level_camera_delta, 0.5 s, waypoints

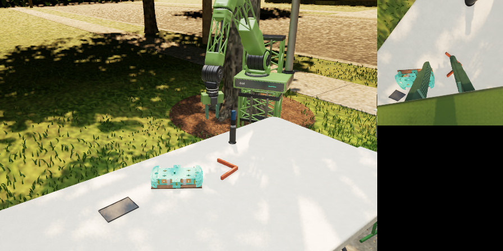R 109 649 1539, 0 100 0, 98 0 17, 44. Base. Camera 1641, -1 41 91, 100 2 0

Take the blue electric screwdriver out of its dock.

R500500500 B377568475
